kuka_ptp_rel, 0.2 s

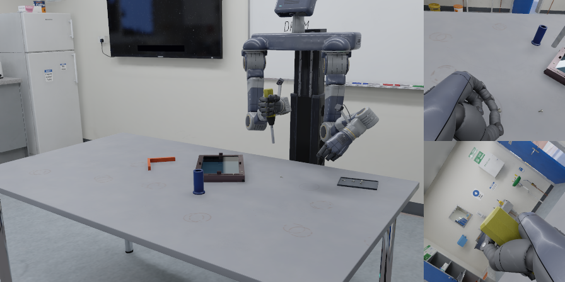R joints -38 25 -14 85 105 41 -18, 549 163 338, 63 76 14, 76 -65 7, 0, tips 36 63 103, 20 35 71, 5 34 71, -9 29 68, -21 28 67. L joints 28 13 19 97 47 -103 -15, 415 286 111, -6 -67 -74, -100 -1 9, 0, tips 18 -39 106, 19 -52 108, 7 -45 63, -10 -43 56, -22 -42 51. Torso joints 586. Base. Camera 1998 937 602, -78 -58 -24, -59 81 -2

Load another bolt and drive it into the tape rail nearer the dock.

L: PTP_REL {A1 -2.51, A2 2.58, A3 0.49, A4 -10.62, A5 9.26, A6 0.58, A7 3.23}
L: GRIP(0.4)
